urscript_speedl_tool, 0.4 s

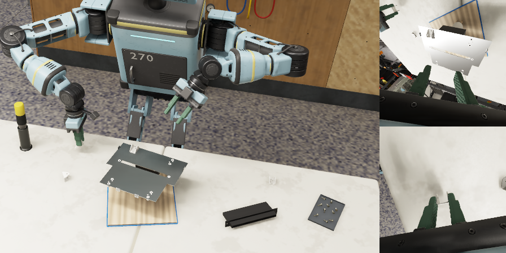R -341 1232 1490, 9 99 -6, -10 -5 -99, 22. L 15 995 1365, -54 78 -32, 77 31 -56, 45. Base. Camera 1291, 4 60 80, 100 -7 0

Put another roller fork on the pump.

speedl(in_tool([0.109, 0.041, -0.094, -0.43, 0.94, 0.34]), a=5) # right
rq_move(223) # right
speedl(in_tool([-0.011, -0.123, 0.106, 0.08, 0.57, -1.44]), a=5) # left
rq_move(161) # left
set_base([0.000, 0.000, 0.000])
